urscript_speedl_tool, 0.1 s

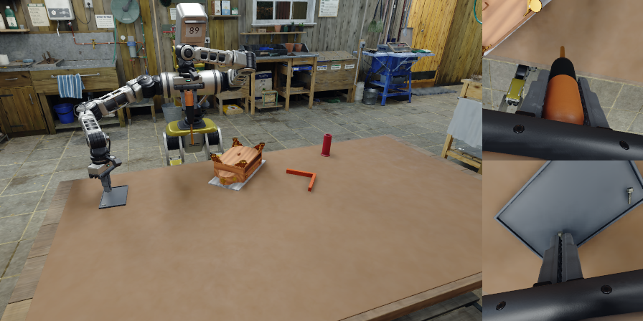R -538 621 1028, 0 100 -1, -21 -1 -98, 2. L -212 331 1195, 0 100 0, -96 0 -29, 33. Base. Camera 1407, 0 44 90, 100 0 0

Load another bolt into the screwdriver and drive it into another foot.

speedl(in_tool([-0.002, -0.001, -0.006, 0.00, 0.00, 0.00]), a=5) # right
rq_move(255) # right
speedl(in_tool([0.000, 0.000, 0.000, 0.00, 0.00, 0.00]), a=5) # left
rq_move(254) # left
set_base([0.000, 0.000, 0.00])
